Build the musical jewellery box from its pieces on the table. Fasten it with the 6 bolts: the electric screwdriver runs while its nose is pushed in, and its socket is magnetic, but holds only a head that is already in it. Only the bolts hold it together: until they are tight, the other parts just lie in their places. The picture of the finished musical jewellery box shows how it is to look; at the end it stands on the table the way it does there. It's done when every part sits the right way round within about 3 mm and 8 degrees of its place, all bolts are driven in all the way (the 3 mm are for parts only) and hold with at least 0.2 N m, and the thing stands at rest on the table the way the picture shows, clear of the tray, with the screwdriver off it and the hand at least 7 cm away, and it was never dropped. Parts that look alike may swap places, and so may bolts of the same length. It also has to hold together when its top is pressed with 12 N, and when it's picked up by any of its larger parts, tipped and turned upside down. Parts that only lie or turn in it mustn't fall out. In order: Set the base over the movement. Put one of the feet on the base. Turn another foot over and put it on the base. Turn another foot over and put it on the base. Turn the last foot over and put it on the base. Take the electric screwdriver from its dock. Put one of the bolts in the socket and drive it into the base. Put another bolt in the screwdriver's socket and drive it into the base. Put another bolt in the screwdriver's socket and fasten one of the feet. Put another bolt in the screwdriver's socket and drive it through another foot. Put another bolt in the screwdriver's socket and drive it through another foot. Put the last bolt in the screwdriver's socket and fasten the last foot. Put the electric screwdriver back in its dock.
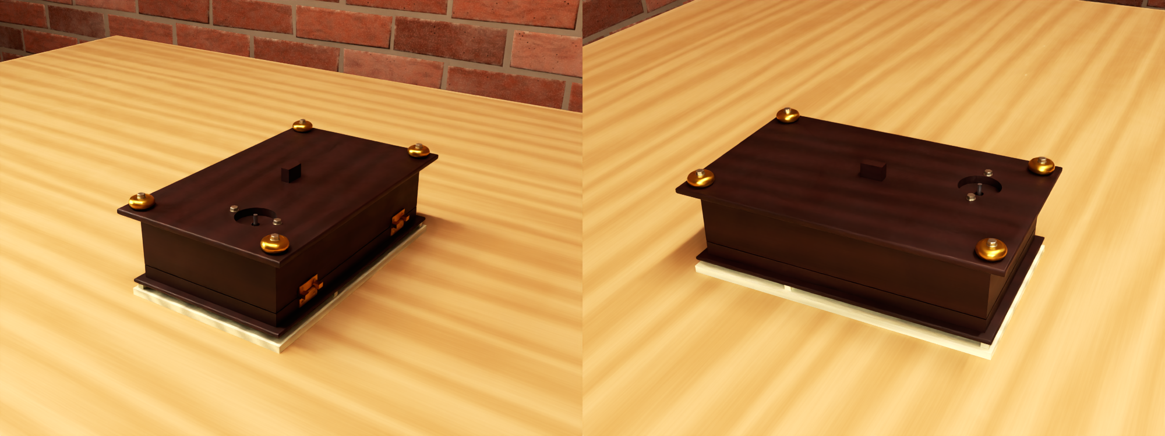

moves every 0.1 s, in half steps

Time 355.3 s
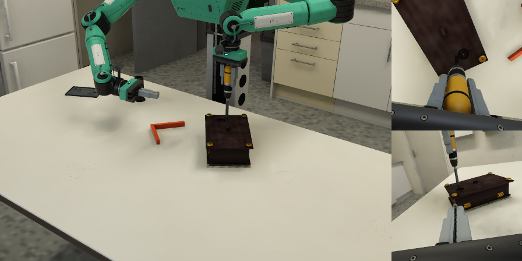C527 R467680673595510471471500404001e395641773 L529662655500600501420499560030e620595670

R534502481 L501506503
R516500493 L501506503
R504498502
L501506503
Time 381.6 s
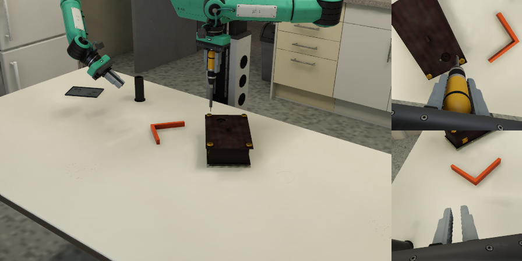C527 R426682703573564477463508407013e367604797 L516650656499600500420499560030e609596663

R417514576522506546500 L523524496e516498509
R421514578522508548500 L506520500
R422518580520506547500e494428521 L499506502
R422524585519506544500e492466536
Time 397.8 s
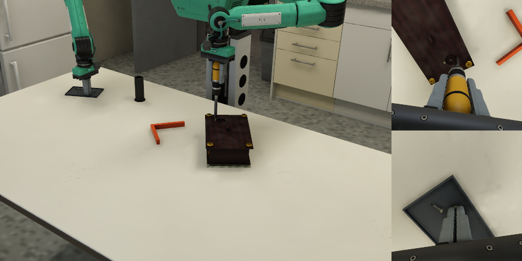C527 R381714759500600500444501417001e362600829 L518659655499600500420500560030e611597664

R509446493497498492500 L502500505
R524426478496496483500 L502502505
R541424458492496477500 L503506503
R558438444492494473500 L502508501
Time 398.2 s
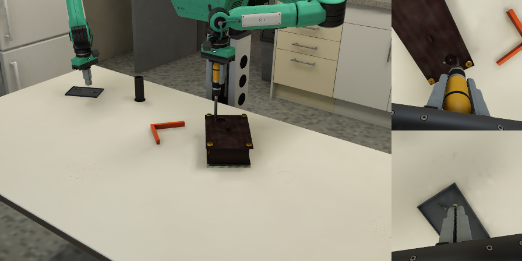C527 R386700754511599497446503416001e362596833 L518660656499600499420500560030e612598665

R569450431491494470500 L502508501
R573456426488494467500 L501510503
R575464423485492463500 L501510503
R576470421484492461500e503526451
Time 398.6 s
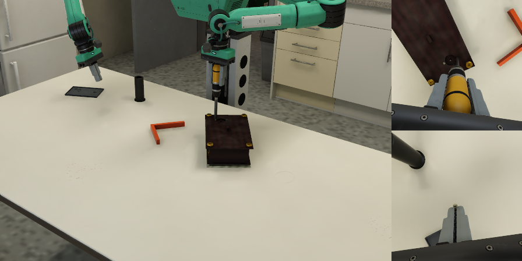C527 R401691738535593490452508412001e362598825 L518661656499600499420500560030e611598665

R576476421482492458500 L500506500e495502496
R574478418481492456500
R574480420480494453500
R576482421478494454500
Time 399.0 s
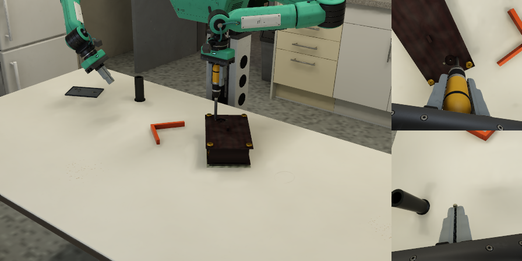C527 R417686720564574481461511409001e364608814 L518661655499600500420500560030e611598664

R577484421477494456500 L502506501
R579486422479496457500e540578445
R579488422480496459500 L502506501e496502498
R580490420481498462500e552578435 L502506501500500500500
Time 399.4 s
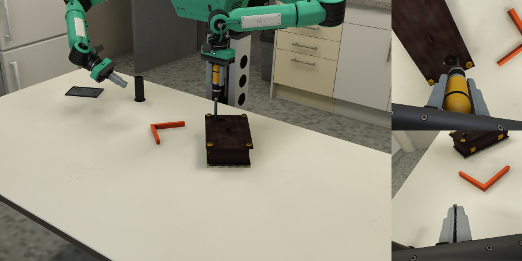C527 R434683702585547475468507406001e371625802 L518661655499600500420500560030e611597664

R579492422482498465500 Le497508501
R579488424482498469500 L504508502
R580494427485500472500
R577492428486500475500
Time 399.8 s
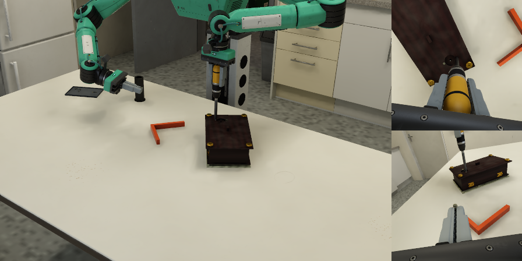C527 R451681685594521472471503404001e385639788 L519662655499600500420499560030e612598665

R576494431490500481500
R577500439494500489500 L499504502
R566502454496502494500
R550502473e529510466 L501506503
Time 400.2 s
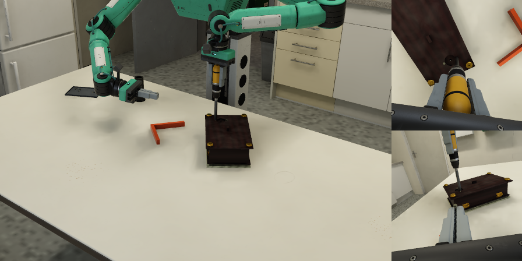C527 R467680671595509471471500404001e400646775 L518662655499600500420499560030e611598665

R527500487
R510498497
L499506502
hold
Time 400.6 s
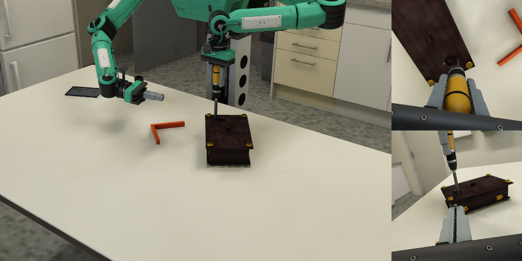C527 R471680669595509471470500404001e401647773 L518662655499600500420500560030e611599665

hold
L501506503
hold
hold
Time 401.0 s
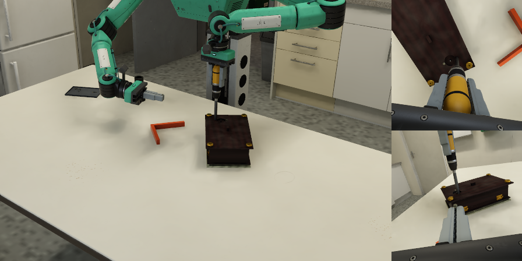C527 R471681669595509471471500404001e401647773 L518662655499600500420500560030e611599665

hold
L501506503
hold
L501506503
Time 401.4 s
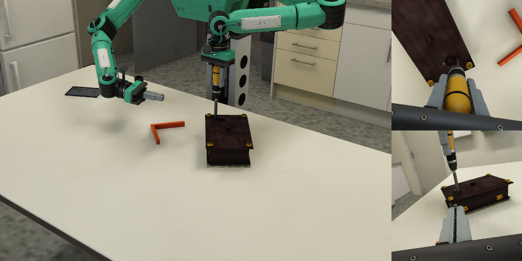C527 R471681669595509471471500404001e401647773 L518662655499600500420500560030e611599665

hold
L499508502
hold
L501506503
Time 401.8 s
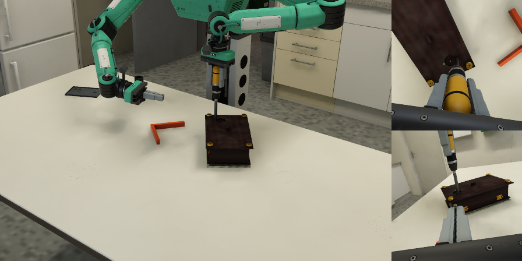C527 R471681669595509471470500404001e401647773 L518662655499600500420500560030e611599664

hold
R501498503
L499506502
hold
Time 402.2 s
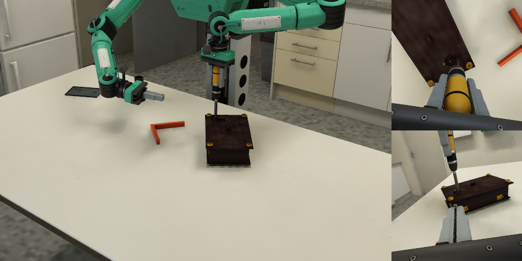C527 R471681669595509471471500404001e401647773 L518662655499600500420500560030e611599664

hold
hold
hold
hold
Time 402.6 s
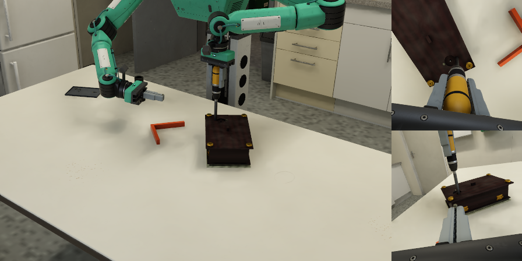C527 R471681669595509471471500404001e401647773 L518663655499600500420500560030e611599664

L501506503
hold
hold
hold
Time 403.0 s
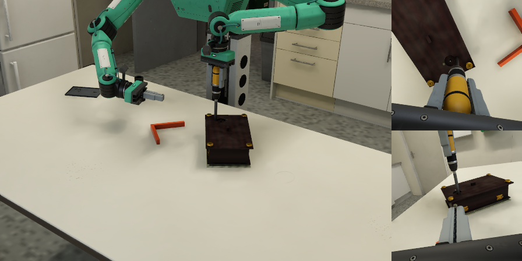C527 R471681669595509471471500404001e401647773 L518663655499600500420500560030e611599664

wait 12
L501504503
L501492503
L501476503
L497462501
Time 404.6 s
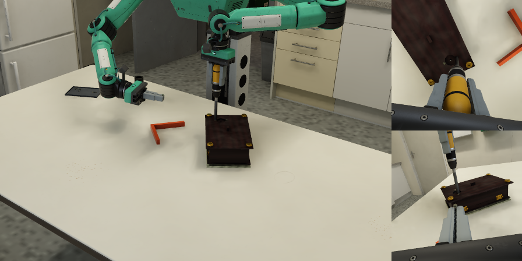C527 R471681669595509471471500404001e401647773 L519660655499600500420500560030e611598665

L492444503e490482492
L472438510
L446438515
L424446521
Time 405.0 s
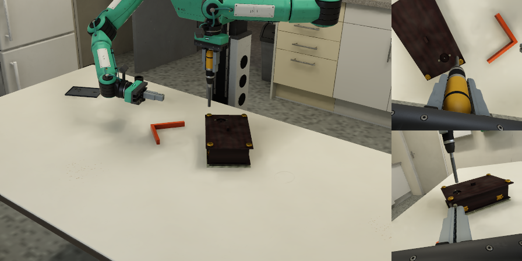C527 R471681669595509471470500404001e400647773 L510647657499600500420500560030e606596661

L413452529
L409458532
L408464529e401492468
L405468526
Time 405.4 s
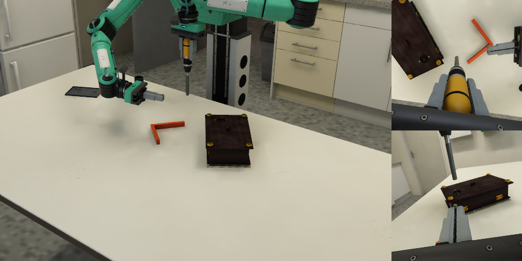C527 R471681669595509471470500404001e400647773 L493640662500600500420500560030e585595653

L403472525
L410482526
L420494526
L447508519
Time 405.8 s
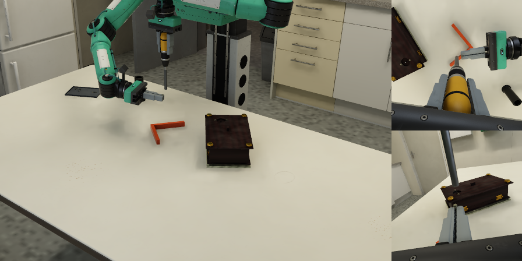C527 R470681669595509471470500404001e400647773 L472637668500600500420500560030e564594650

L474520511
L493518506
L498506504
hold
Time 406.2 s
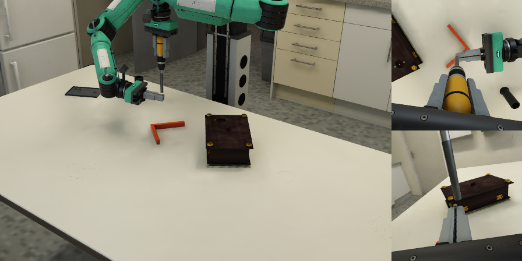C527 R471681669595509471471500404001e400647773 L470640668499600500420500560030e561596650

hold
hold
hold
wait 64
L502500505
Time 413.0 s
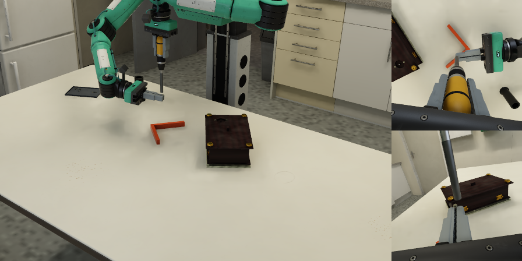C527 R471681669595509471470500404001e400647773 L470640668499600500420500560030e561596650

L505502509
L507504509
L504502506
L501502503
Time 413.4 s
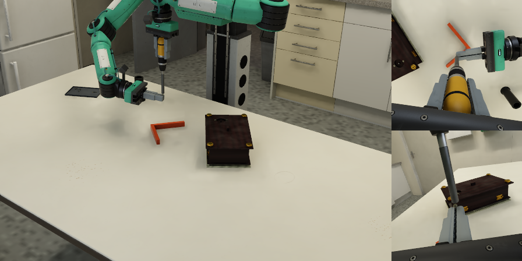C527 R471681669595509471470500404001e400647773 L471642669499600500420499560030e561597650

L501502503
L500504504
L500504504
L499506502
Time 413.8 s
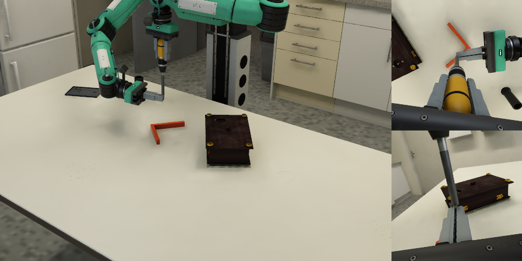C527 R471681669595510471470500404001e400648773 L471643670499600500420500560030e562598651

L499508502
L498506504
L498504504
L498504504
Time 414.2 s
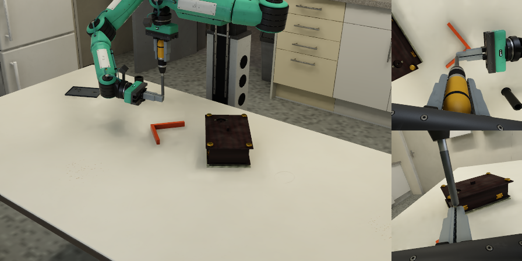C527 R470681669595510471470500404001e400647773 L470644669499600500420500560030e561598651

hold
hold
L501504503
hold
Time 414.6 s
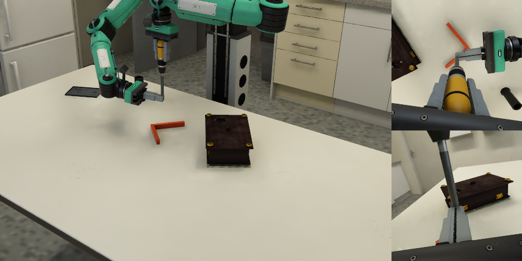C527 R471681669595510471470500404001e400647773 L470644670499600500420499560030e561598651

L501500503
L501498503
L502496501
L502496501
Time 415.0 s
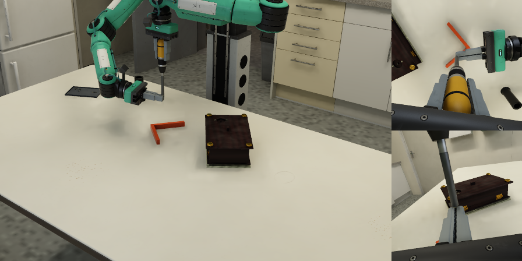C527 R471681669595510471470500404001e400647773 L470643669499600500420499560030e561598651

hold
hold
hold
hold
hold
L501498503
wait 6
L499494502
